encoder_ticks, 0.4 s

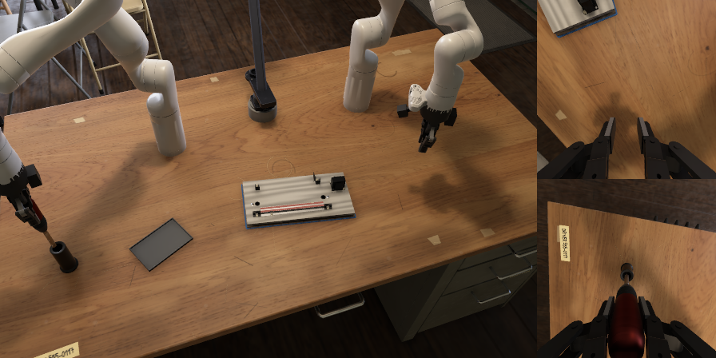R joints -24 29 34 82 -16 73 -21, 409 -679 253, 1 -1 -100, -99 -17 0, 33. L joints 3 18 6 113 -3 49 124, 429 339 170, 0 0 -100, -87 50 0, 30. Camera 1155 -357 1109, -60 20 -77, 31 95 0
1779,2380,2439,2984,1861,2879,1808,33,2080,2256,2115,3330,2017,2606,3463,30

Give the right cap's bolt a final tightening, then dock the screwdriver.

1771,2412,2423,3051,1839,2783,1831,23,2081,2256,2115,3330,2018,2607,3463,30
